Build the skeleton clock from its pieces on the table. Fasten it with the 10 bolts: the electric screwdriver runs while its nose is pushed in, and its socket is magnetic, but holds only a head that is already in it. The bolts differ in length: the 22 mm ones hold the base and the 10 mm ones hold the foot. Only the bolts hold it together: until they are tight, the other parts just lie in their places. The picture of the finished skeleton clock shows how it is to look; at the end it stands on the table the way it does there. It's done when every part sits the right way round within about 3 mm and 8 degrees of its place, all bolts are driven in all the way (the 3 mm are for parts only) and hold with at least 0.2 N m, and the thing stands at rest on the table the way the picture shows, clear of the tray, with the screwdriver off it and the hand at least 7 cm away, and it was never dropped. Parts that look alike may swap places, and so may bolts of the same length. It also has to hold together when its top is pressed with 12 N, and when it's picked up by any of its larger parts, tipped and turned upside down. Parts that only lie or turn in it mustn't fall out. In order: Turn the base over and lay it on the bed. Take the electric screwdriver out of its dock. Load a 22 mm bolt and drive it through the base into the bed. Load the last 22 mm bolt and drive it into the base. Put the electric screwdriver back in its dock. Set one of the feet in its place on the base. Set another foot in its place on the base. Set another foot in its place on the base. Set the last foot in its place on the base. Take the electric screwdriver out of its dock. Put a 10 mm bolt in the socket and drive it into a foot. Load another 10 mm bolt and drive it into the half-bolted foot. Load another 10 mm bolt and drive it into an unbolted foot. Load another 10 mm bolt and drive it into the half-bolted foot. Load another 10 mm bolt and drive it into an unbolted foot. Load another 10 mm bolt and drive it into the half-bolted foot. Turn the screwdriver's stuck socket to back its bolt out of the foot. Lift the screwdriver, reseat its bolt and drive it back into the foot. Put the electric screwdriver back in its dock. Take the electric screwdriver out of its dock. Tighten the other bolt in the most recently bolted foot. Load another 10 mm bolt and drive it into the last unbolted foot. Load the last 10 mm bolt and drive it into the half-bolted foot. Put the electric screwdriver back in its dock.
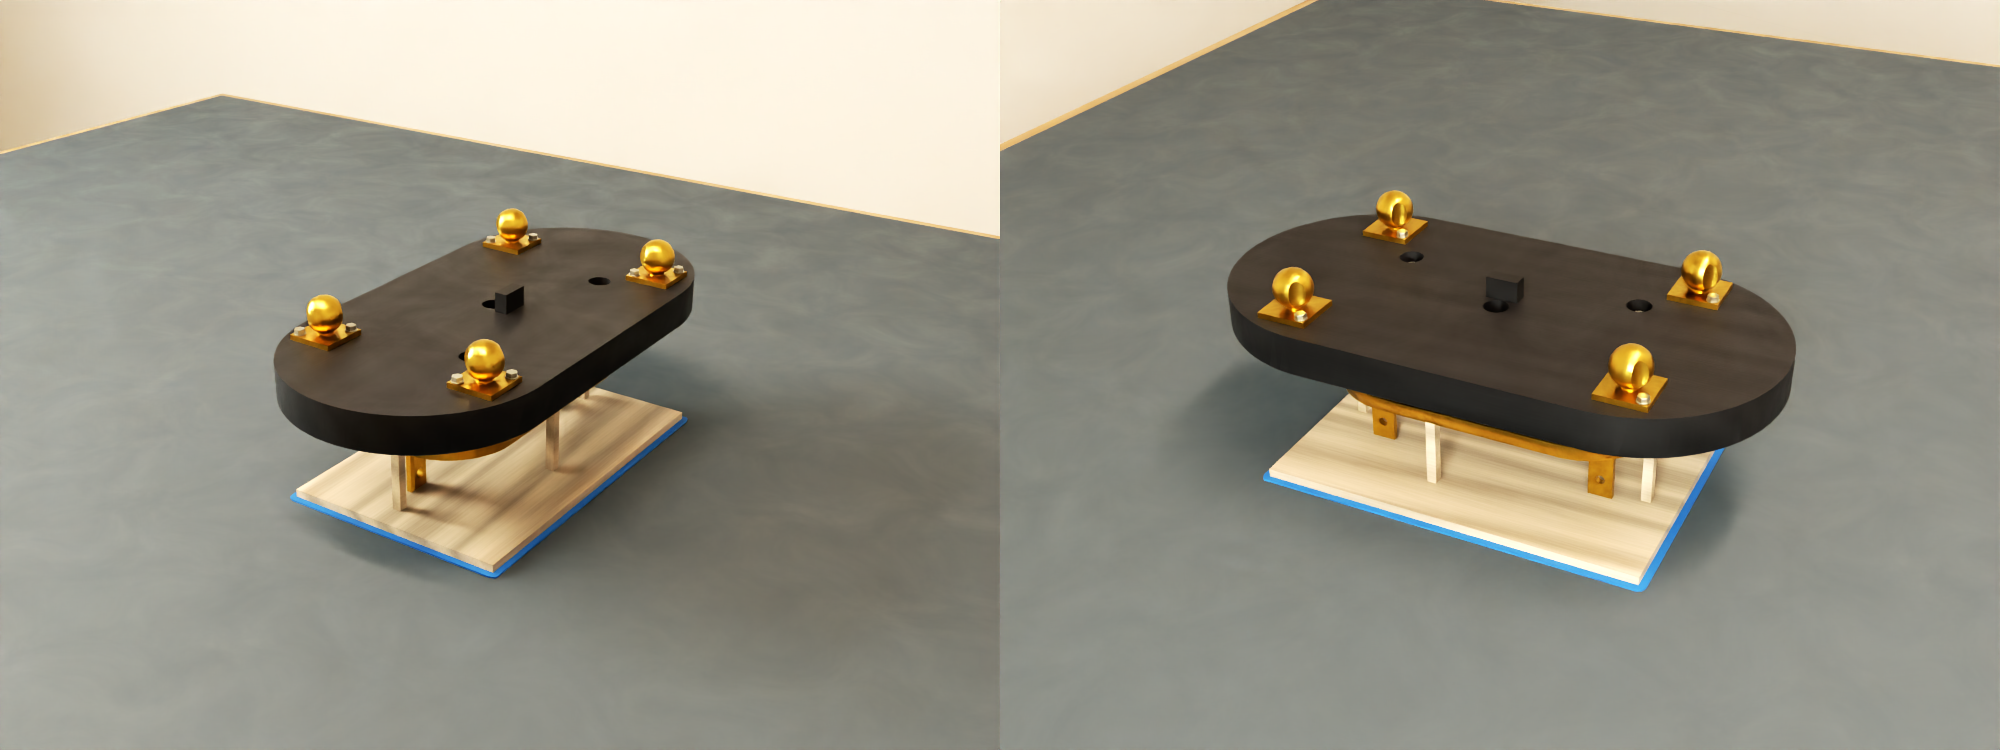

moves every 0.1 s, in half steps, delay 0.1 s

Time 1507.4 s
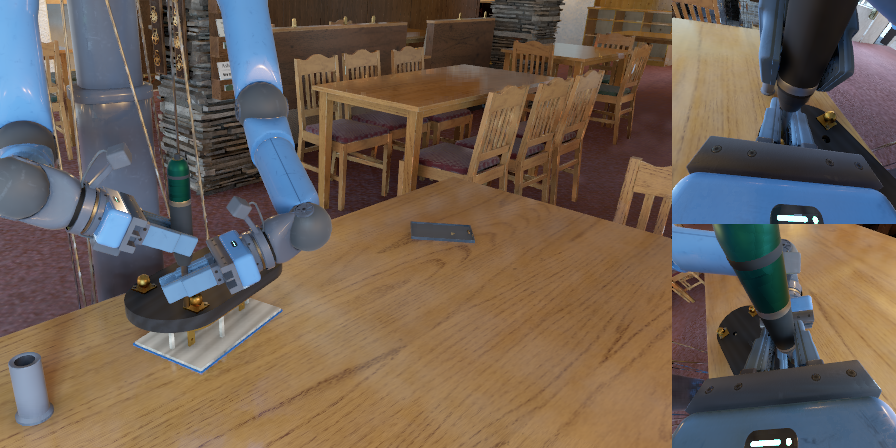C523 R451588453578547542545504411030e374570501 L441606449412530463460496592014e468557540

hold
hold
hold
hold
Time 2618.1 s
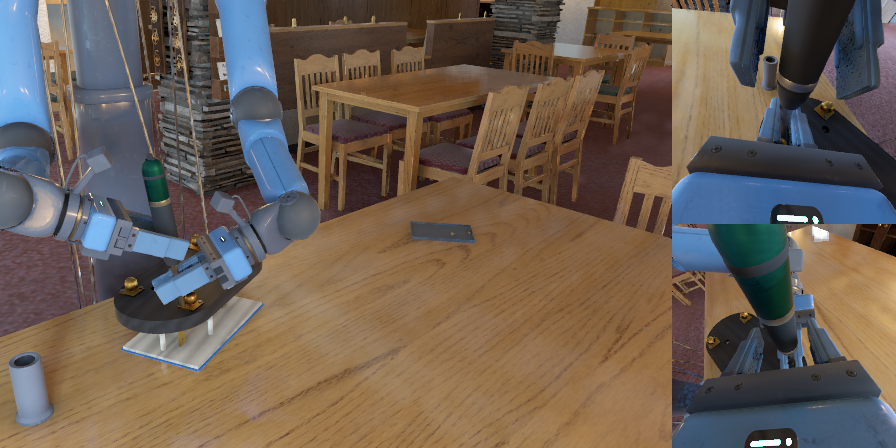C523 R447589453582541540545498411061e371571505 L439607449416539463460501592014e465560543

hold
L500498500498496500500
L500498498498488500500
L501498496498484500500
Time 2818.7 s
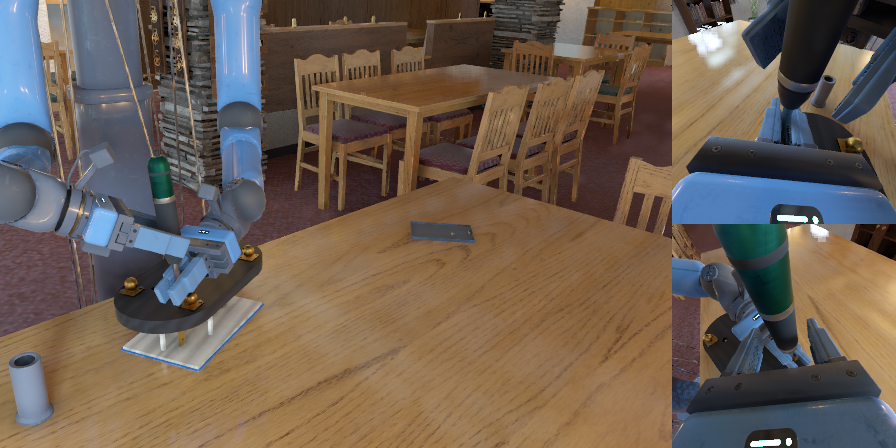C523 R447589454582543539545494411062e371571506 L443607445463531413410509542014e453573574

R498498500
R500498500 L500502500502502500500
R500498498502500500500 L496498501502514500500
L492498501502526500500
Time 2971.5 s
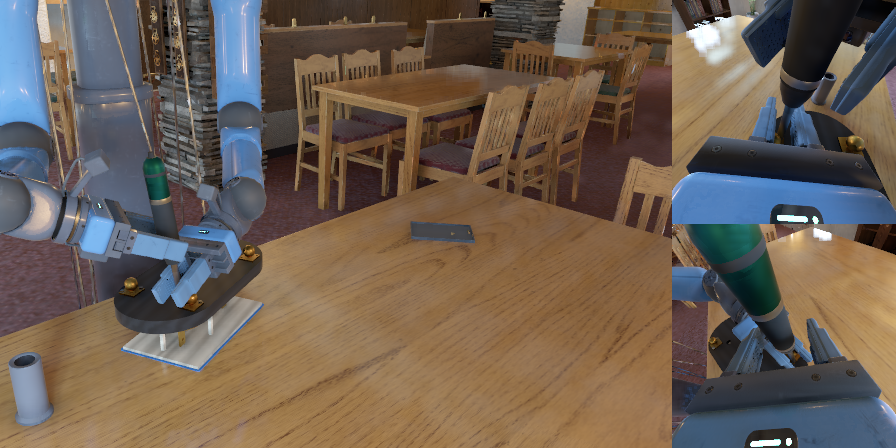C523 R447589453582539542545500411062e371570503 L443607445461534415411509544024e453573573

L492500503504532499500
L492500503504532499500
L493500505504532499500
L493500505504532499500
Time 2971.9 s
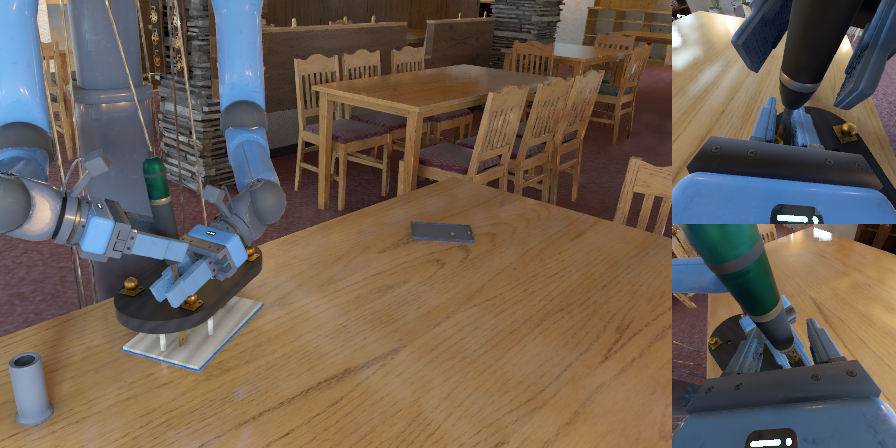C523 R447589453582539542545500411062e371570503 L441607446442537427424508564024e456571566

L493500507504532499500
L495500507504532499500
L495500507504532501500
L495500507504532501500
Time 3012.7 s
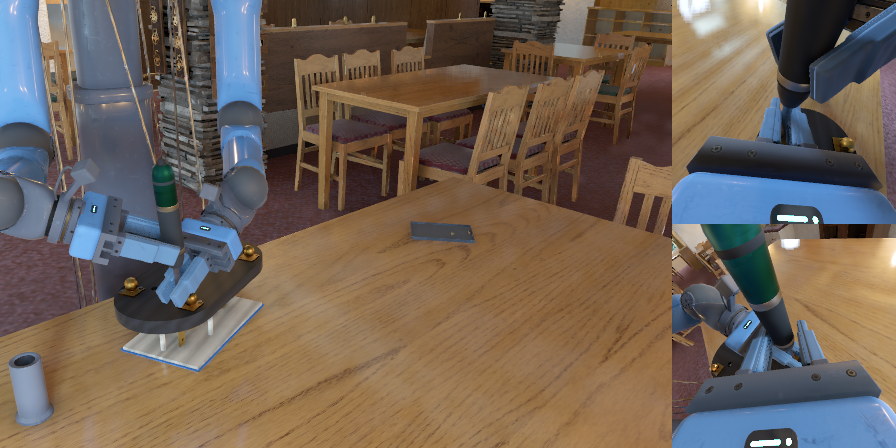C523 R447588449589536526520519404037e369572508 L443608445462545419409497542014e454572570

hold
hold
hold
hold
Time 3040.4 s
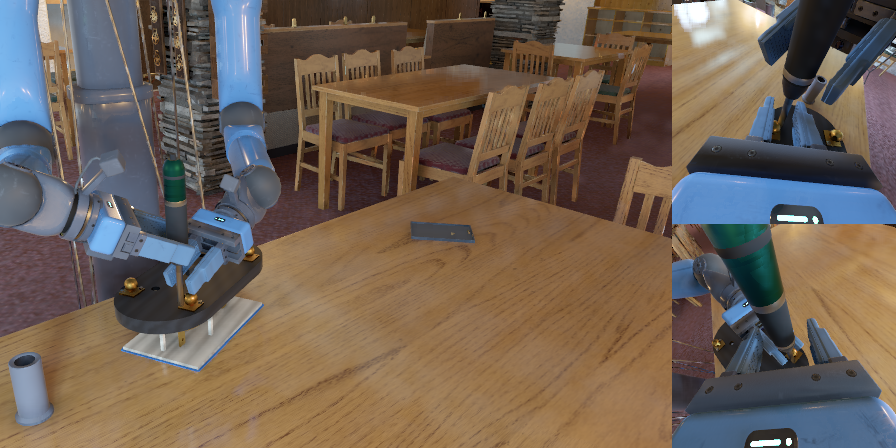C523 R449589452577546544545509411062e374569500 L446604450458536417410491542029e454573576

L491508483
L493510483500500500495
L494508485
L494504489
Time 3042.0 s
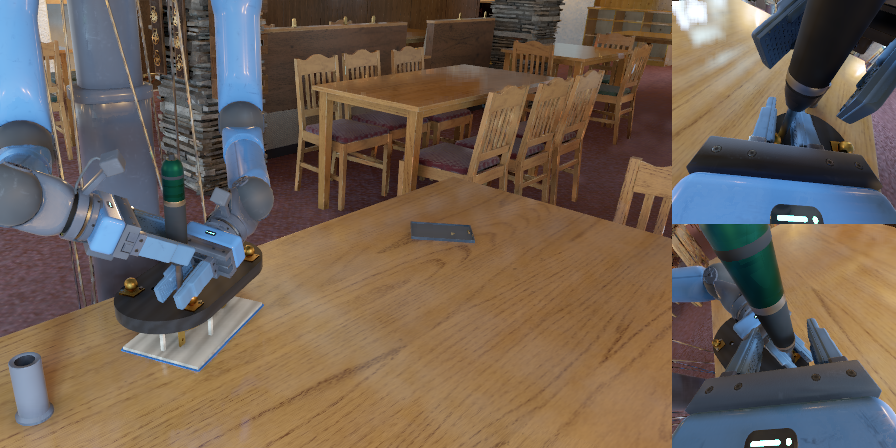C523 R449589452577546544545509411062e374569500 L444607445458536417410491542024e454572571

hold
hold
hold
hold
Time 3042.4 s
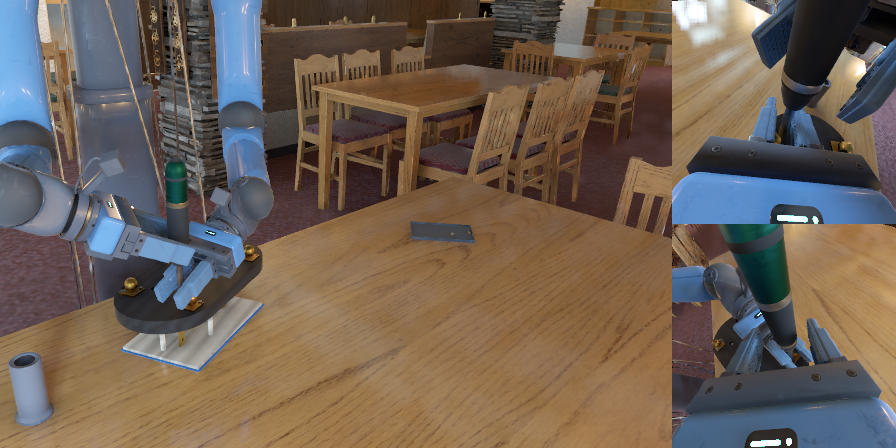C523 R449589452577546544545509411062e374569500 L444607445458536417410491542024e454572571

hold
hold
hold
L496500503500512500500
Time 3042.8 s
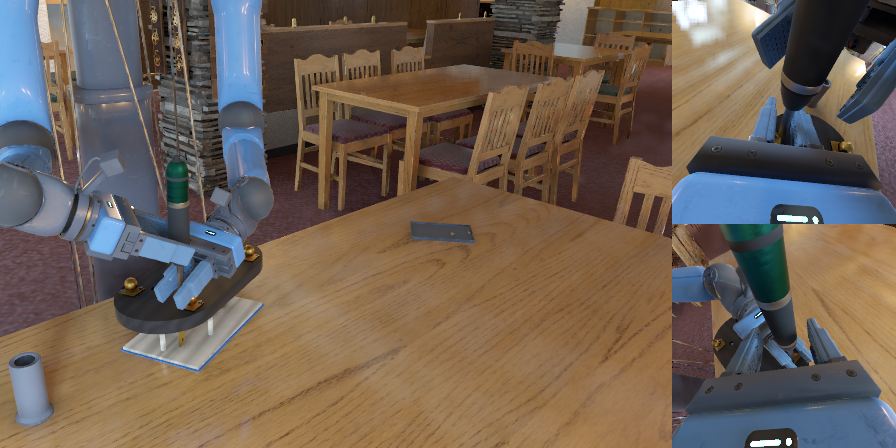C523 R449589452577546544545509411062e374569500 L444607445458536417410491542024e454572571

L492498503500526502500
L492498503498530502500
L493500505498532502500
L493498505499532504500
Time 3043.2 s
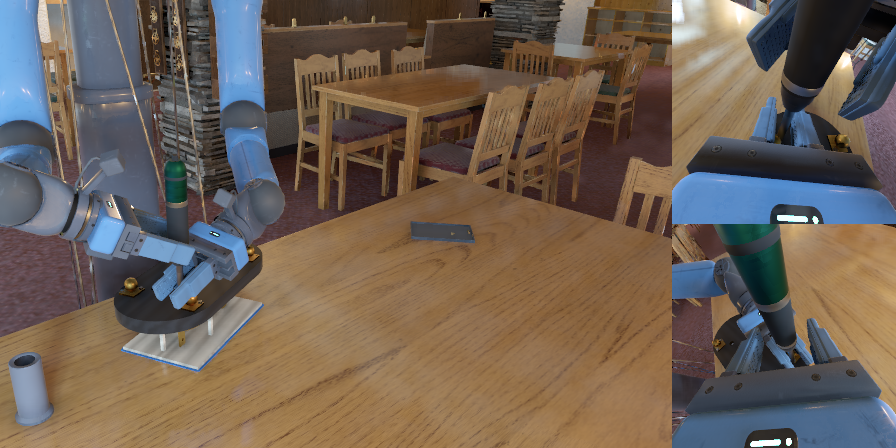C523 R449589452577546544545509411062e374569500 L442607445446535424417490555024e456571566

L493496505499532504500
L493498507498532502500
L493498507498532502500
L495500505500532502500
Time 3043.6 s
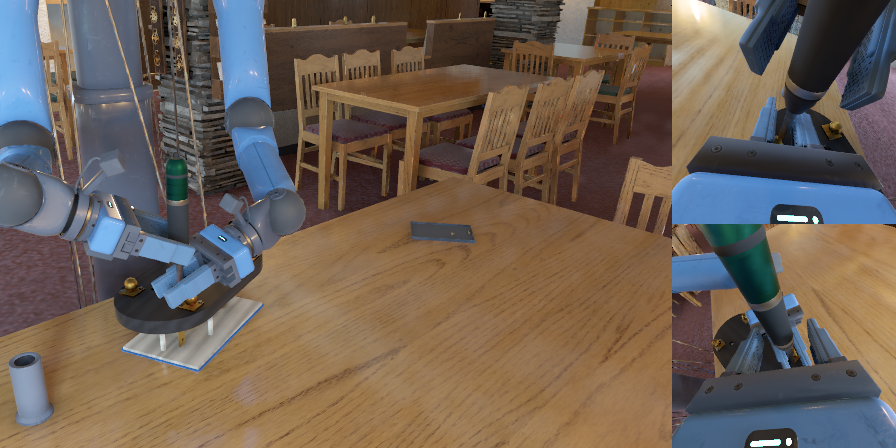C523 R449589452577546544545509411062e374569500 L441607447428532439433490573024e461567556

L495498507500532502500
L495498507499532504500
L497498507499530504500
L499496504500520502500
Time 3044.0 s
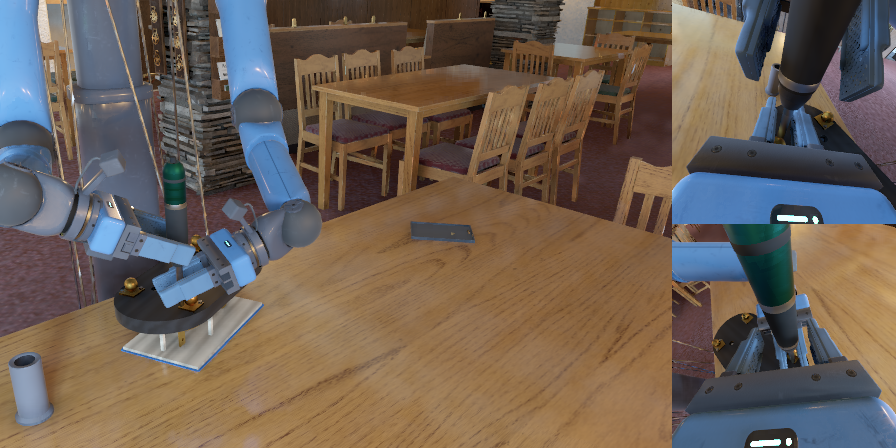C523 R449589452577546544545509411062e374569500 L440607448415530457453489587024e466560543

hold
hold
hold
hold
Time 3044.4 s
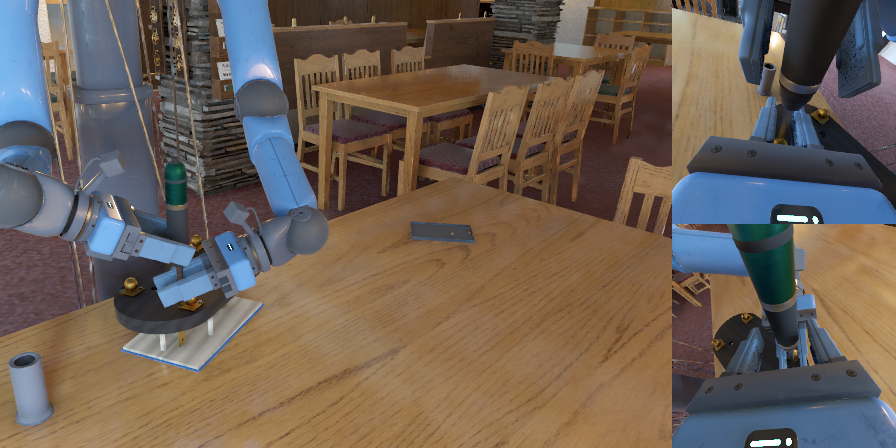C523 R449589452577546544545509411062e374569500 L439606448411529465461489591024e468556537

hold
hold
hold
hold
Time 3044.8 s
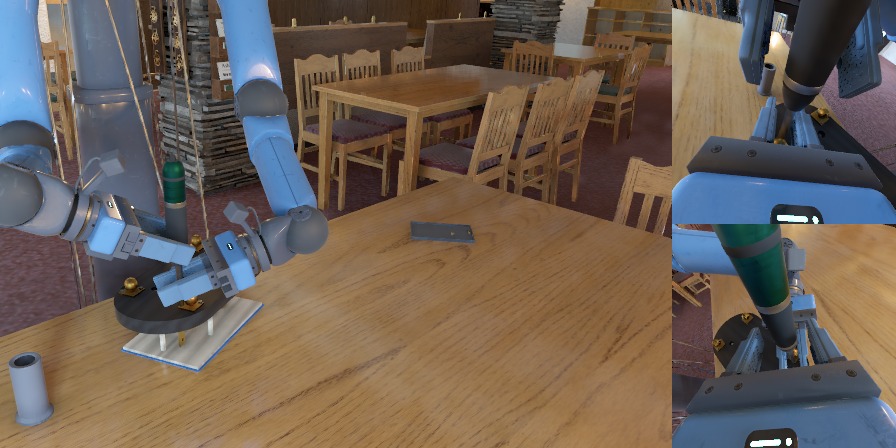C523 R449589452577546544545509411062e374569500 L439606448411529465461489591024e468556537

hold
hold
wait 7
L500500502500500500503
L498500502
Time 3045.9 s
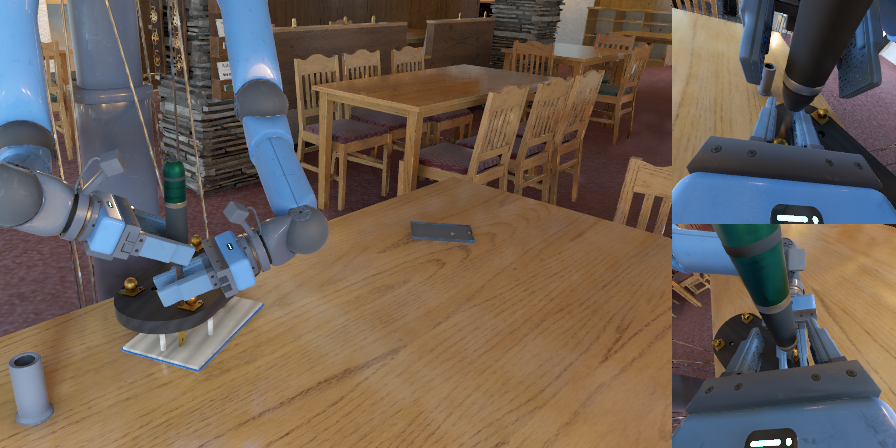C523 R449589452577546544545509411062e374569500 L439606448411529465460489591024e468556537

L498500502500500500476
hold
hold
hold
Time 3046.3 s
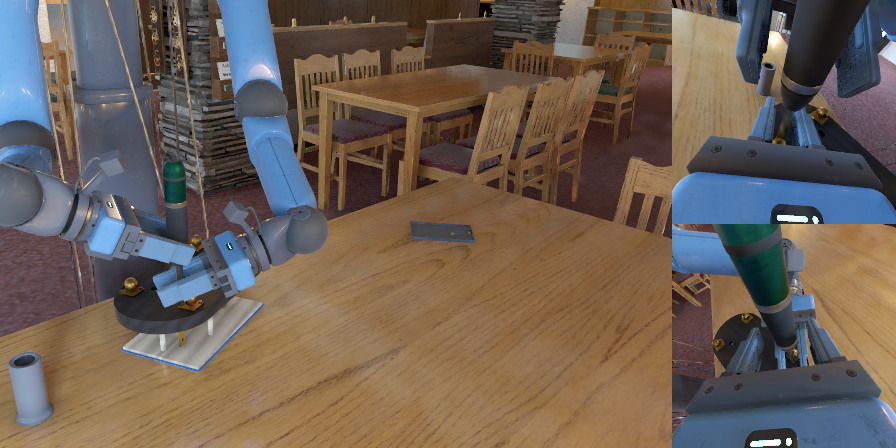C523 R449589452577546544545509411062e374569500 L439606449411529465461489591023e468556538

hold
L500498498500500500500
hold
hold
L500500498500496500500
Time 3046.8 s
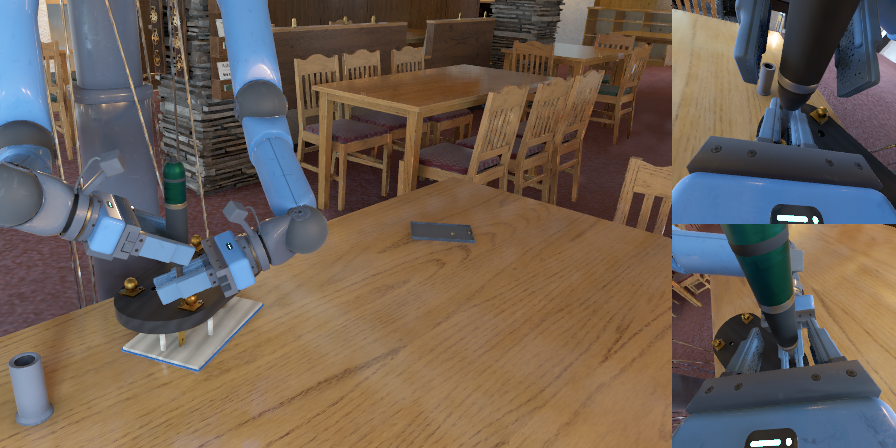C523 R449589452577546544545509411062e374569500 L439606449411529465461489591014e468556538

L502498498500488500500
L503498495500482500500
L503498495500480500500
L503498495500480500500
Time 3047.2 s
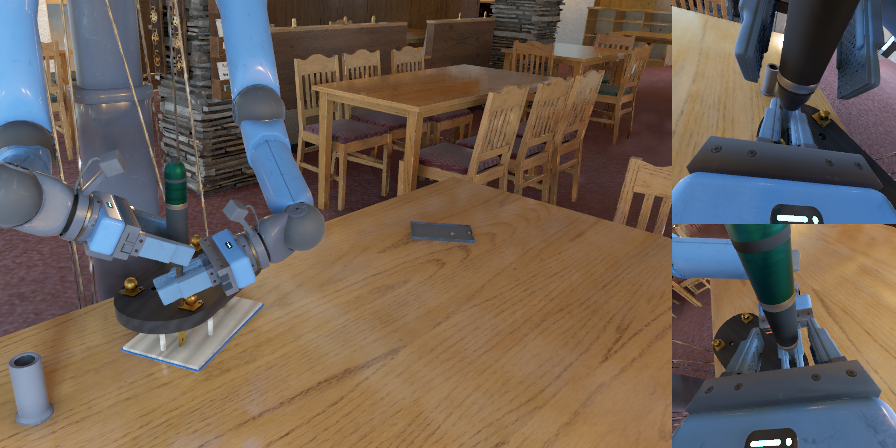C523 R449589452577546544545509411062e374569500 L439606448414529458454489588014e466560543

L503498495500482500500
L503498495500482500500
L504498497500480500500
L504498497500482500500
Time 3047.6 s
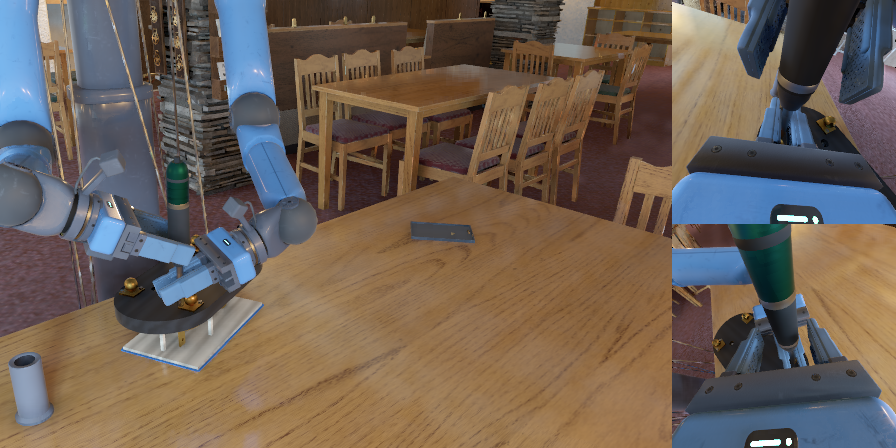C523 R449589452577546544545509411062e374569500 L440606447421529446441489580014e463565551

L504498497500482500500
L504498497500480498500
L504498497500480498500
L504500497500482500500
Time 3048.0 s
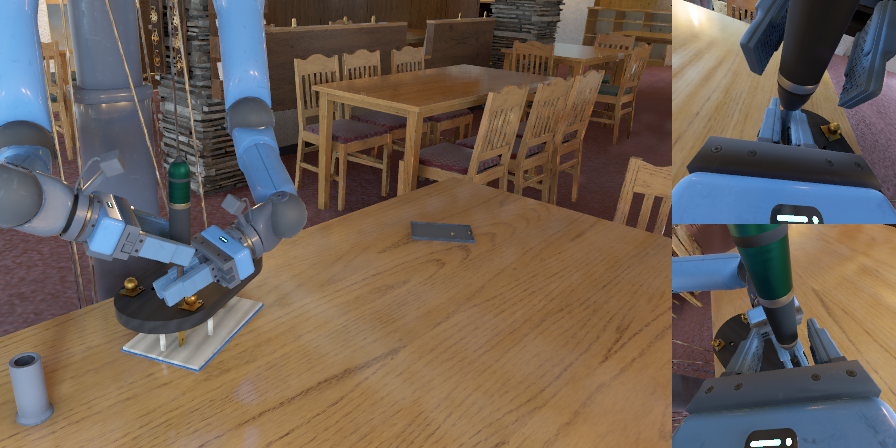C523 R449589452577546544545509411062e374569500 L441606446430530435430489571014e460568558

L506500497500482500500
L506500497500482500500
L504500497500480500500
L504502499502480500500
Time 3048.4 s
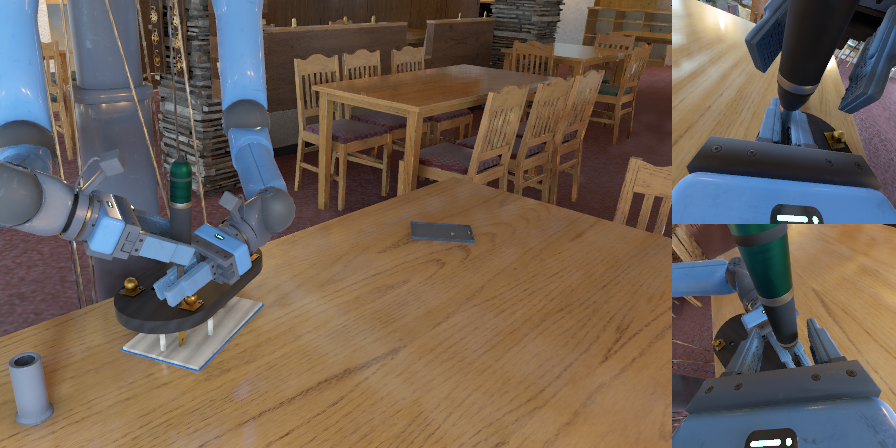C523 R449589452577546544545509411062e374569500 L442606446440530426421489560014e457570564

L504502499502482500500
L504500499500482500500
L504502499500482500500
L504502499502486502500
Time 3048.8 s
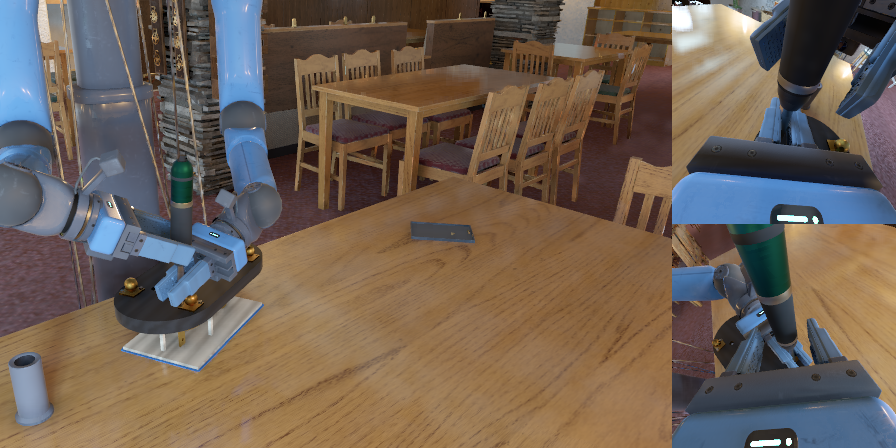C523 R449589452577546544545509411062e374569500 L443606445451530418413489547014e455572569

L502502502502494502500
hold
hold
hold
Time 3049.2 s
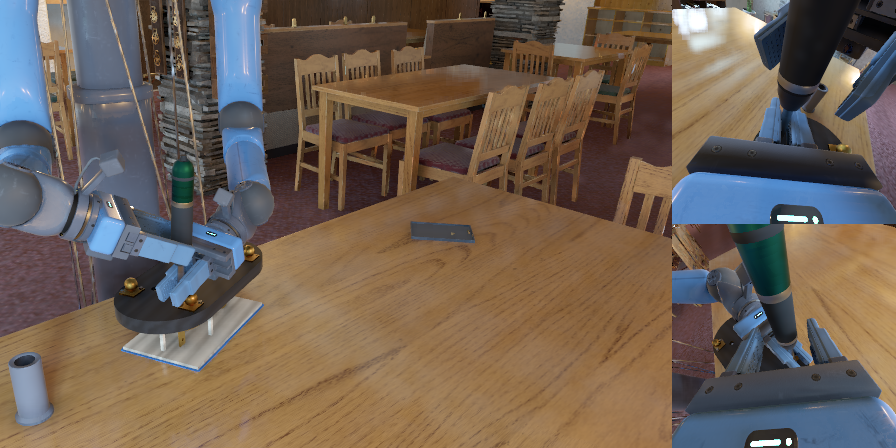C523 R449589452577546544545509411062e374569500 L443606445457530415410488542014e454572571

hold
hold
L498502502500500500514
L498502502500500500510
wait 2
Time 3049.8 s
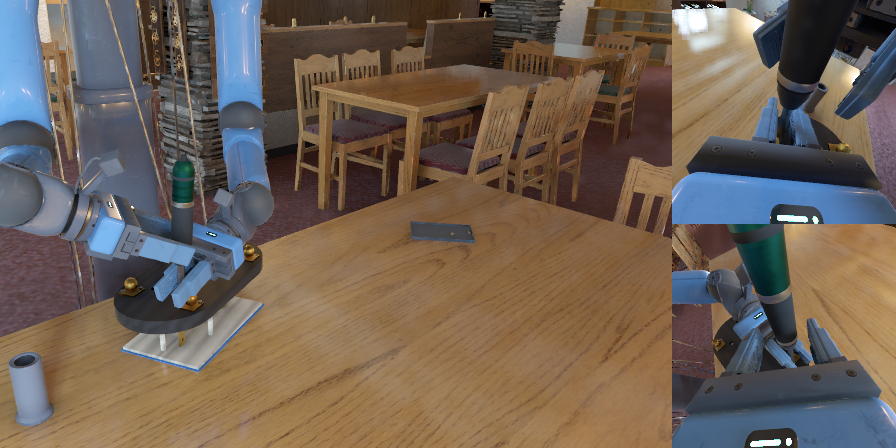C523 R449589452577546544545509411062e374569500 L443607445457530415410488541027e454572571

L500498500
R502498502498500502500
R505498503495498505500 L500498500500502500500
R505500505493498505500 L496500503500514500500
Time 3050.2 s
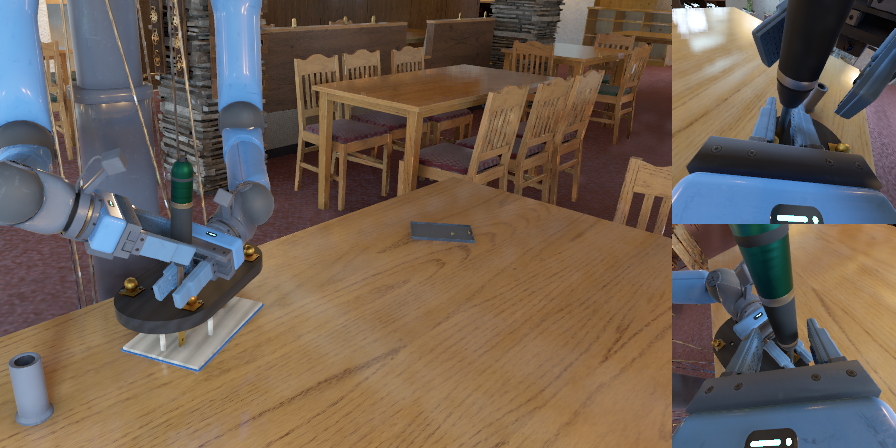C523 R449589452577547544545509411062e374569500 L443606445457530415410488542024e454572571

R503500506493500505500 L492500503498526502500
R503500506493500505500 L492498503496530503500
R505502503495500505500 L493498505496532501500
L495498507496532501500
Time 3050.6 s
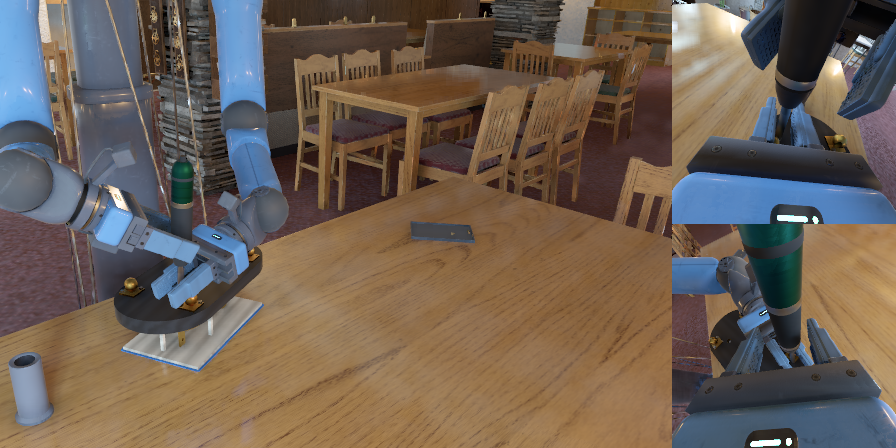C523 R450589453575552541545505411062e374569501 L442606446442528424419488558024e456571566

L495496507496532503500
L495496507498532502500
L495498507498532500500
L495498509496532501500
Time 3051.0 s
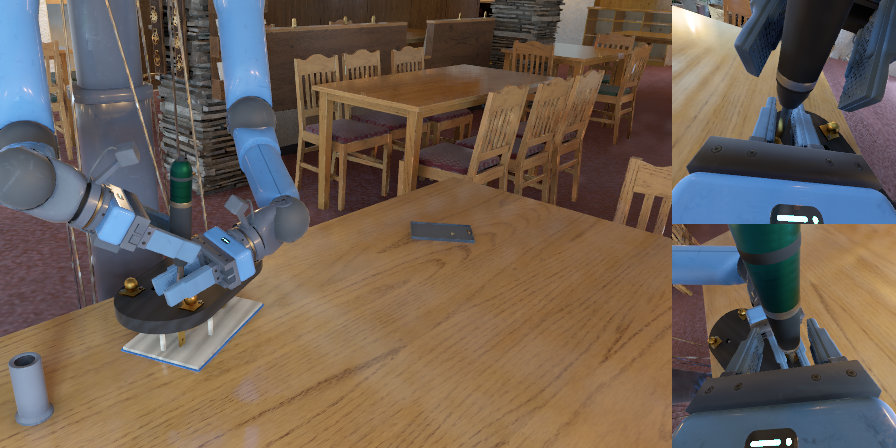C523 R450589453574553541545505411062e374570501 L441606447425525439436490576024e461567556

L495498509496532503500
L495498507498532502500
L497498507498530500500
L499498506498520500500
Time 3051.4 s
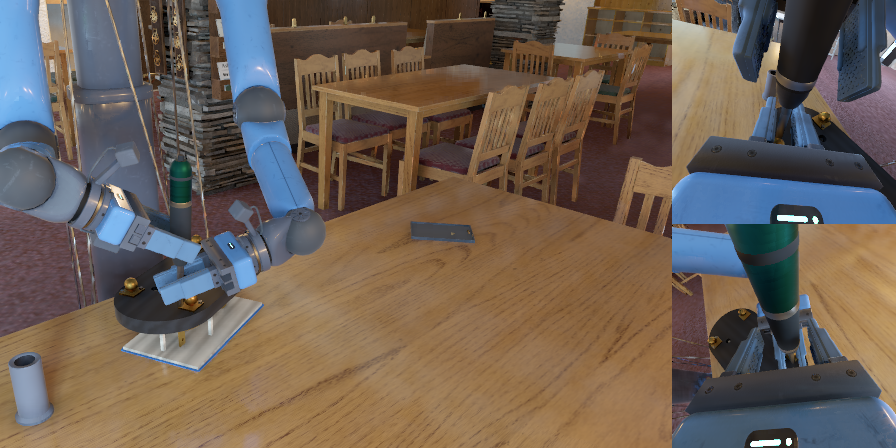C523 R450589453574553541545505411062e374570501 L440605449412523458456491589024e467560543

L499500504
hold
hold
hold
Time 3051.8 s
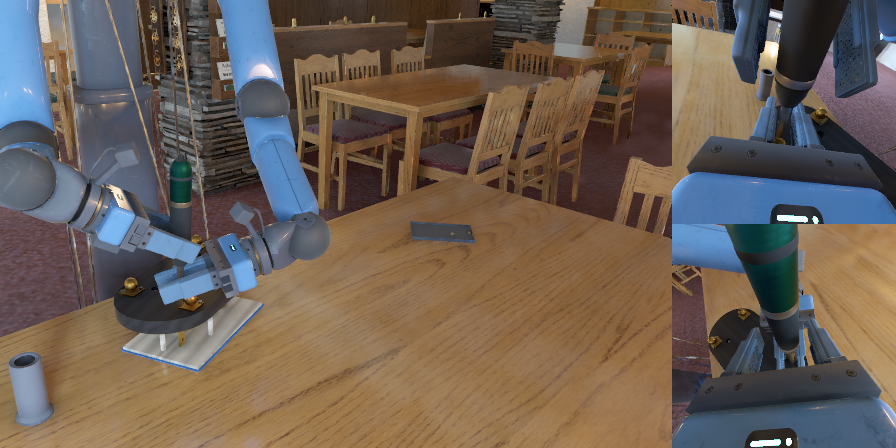C523 R450589453574553541545505411062e374570501 L439606449410522464461492592024e469556537

hold
hold
hold
hold
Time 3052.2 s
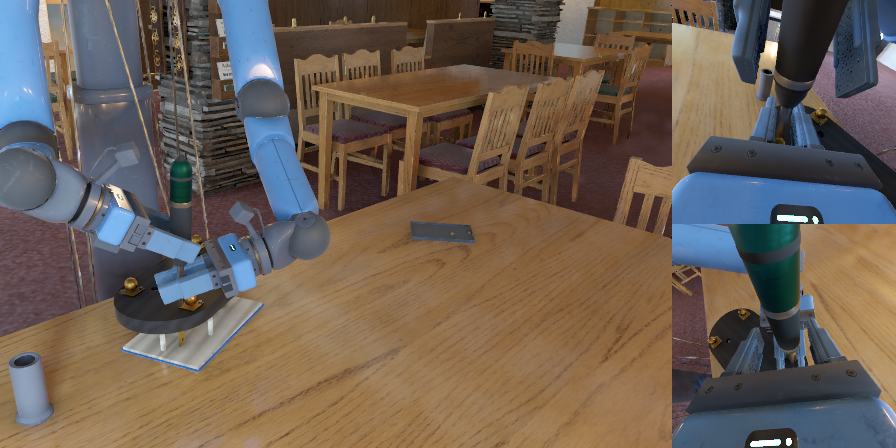C523 R450589453574553541545505411062e374570501 L439606449410522464461492592024e469556538

hold
hold
hold
hold
hold
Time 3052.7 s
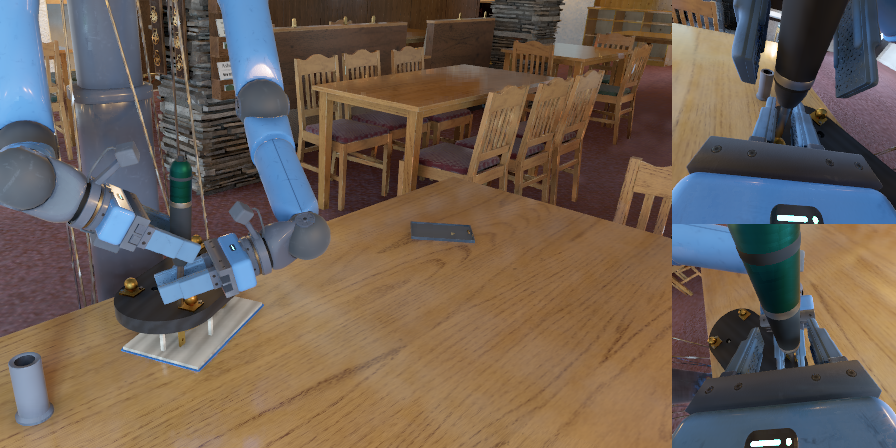C523 R450589453574553541545505411062e374570501 L439606449410522463461492592024e469556538

hold
hold
hold
hold
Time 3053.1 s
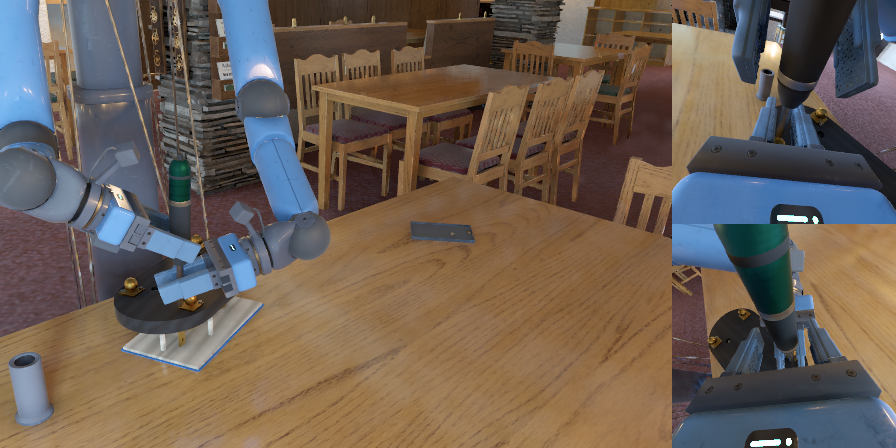C523 R450589453574553541545505411062e374570501 L439606449410522463461492592024e469556538

hold
hold
hold
hold
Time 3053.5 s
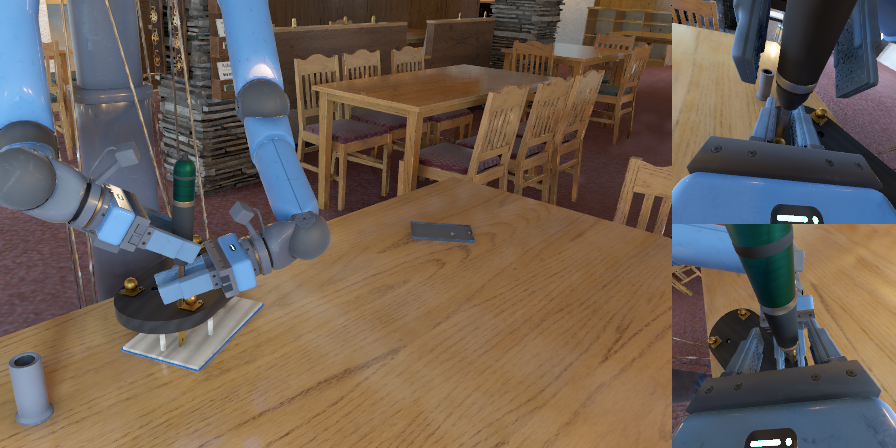C523 R450589453574553541545505411062e374570501 L439606449410522463461492592024e469556538

hold
hold
hold
hold
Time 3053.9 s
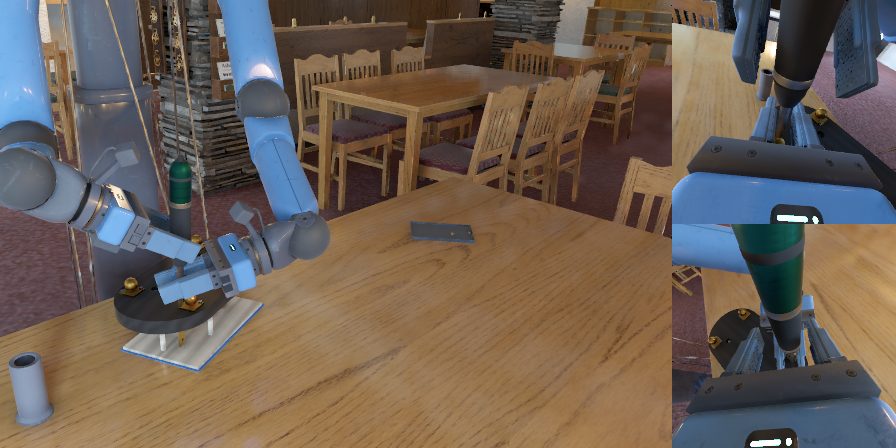C523 R450589453574553541545505411062e374570501 L439606449410522463461492592024e469556538

hold
hold
hold
hold
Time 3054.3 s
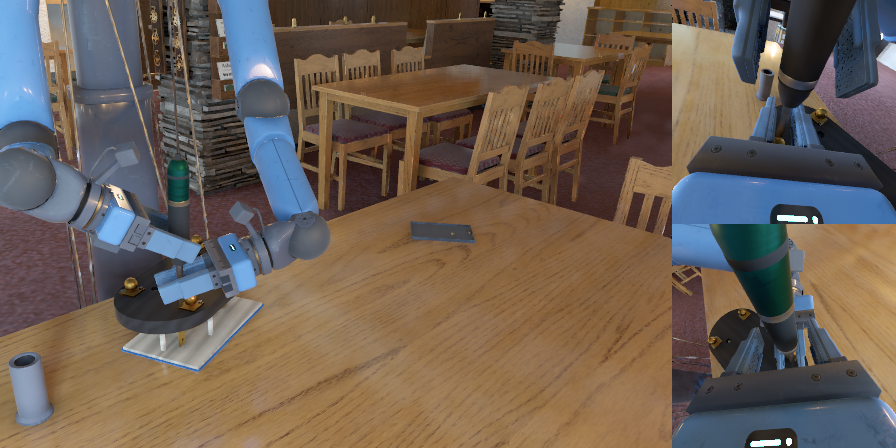C523 R450589453574553541545505411062e374570501 L439606449410522463461492592024e469556538

hold
hold
hold
hold
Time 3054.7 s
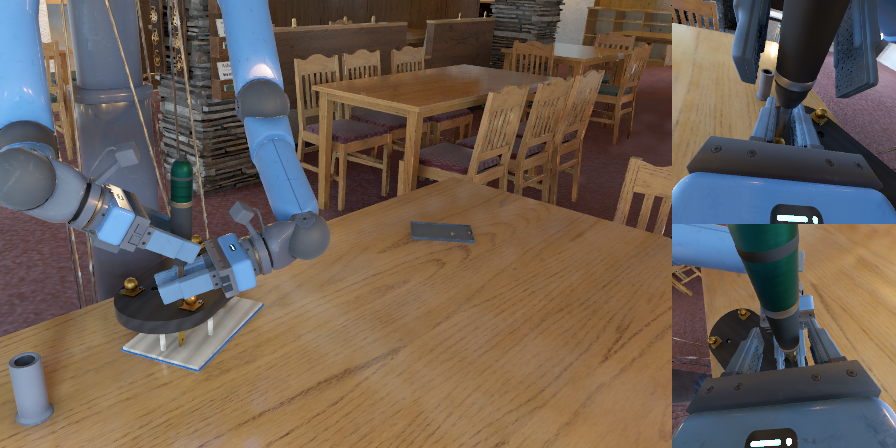C523 R450589453574553541545505411062e374570501 L439606449410522463461492592024e469556538

hold
L500500500500500500503
L500500500502500498500
L498500500504500497500
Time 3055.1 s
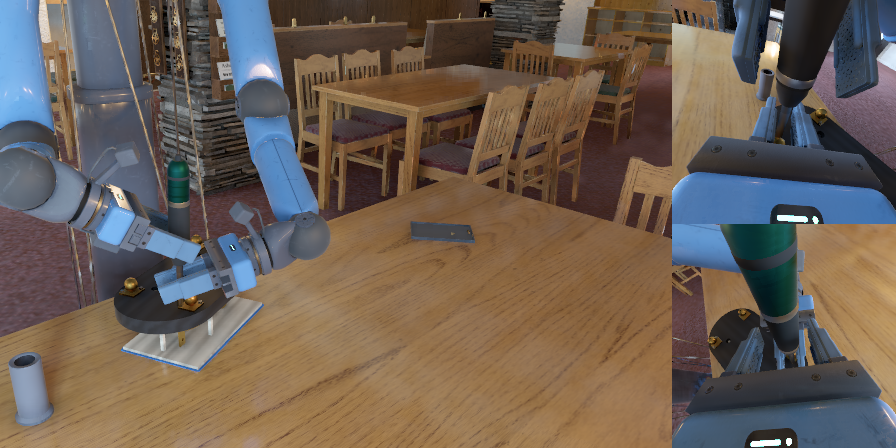C523 R450589453574553541545505411062e374570501 L439606449410522463461492592024e469556537

L498500500
L500500500500500500495
hold
L500500500500500500473
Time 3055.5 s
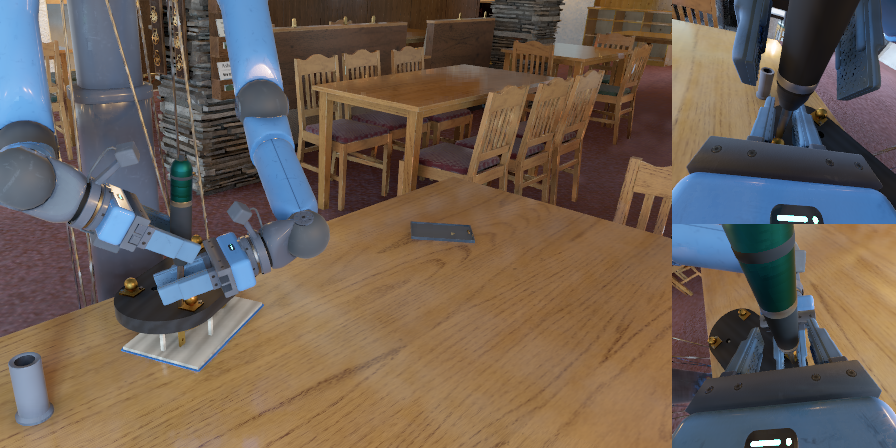C523 R450589453574553541545505411062e374570501 L439606449410524464461491592027e469556538

hold
hold
hold
hold
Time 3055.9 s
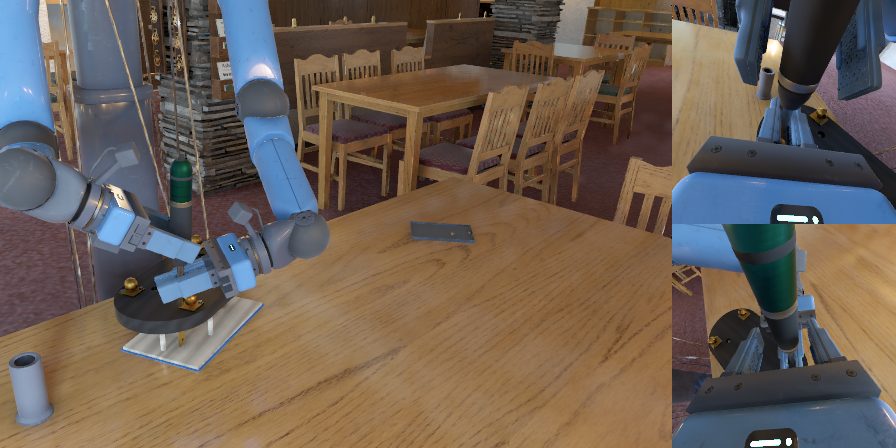C523 R450589453574553541545505411062e374570501 L439606449410524464461491592014e469556537

hold
hold
L500500500502492500500
L500500498502484500500
L500498500500482500500
